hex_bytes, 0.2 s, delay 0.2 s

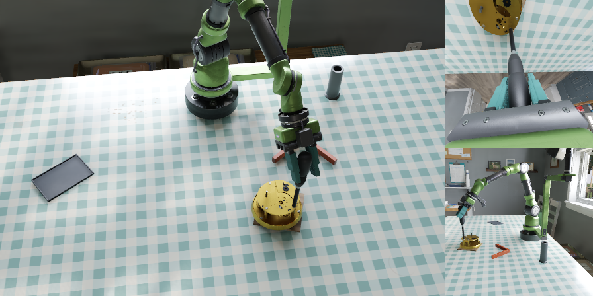R 188 992 765, 22 82 -53, 92 0 39, 39. Camera 1974, 0 76 65, 100 0 0

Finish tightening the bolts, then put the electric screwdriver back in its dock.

80B801823800800800B09
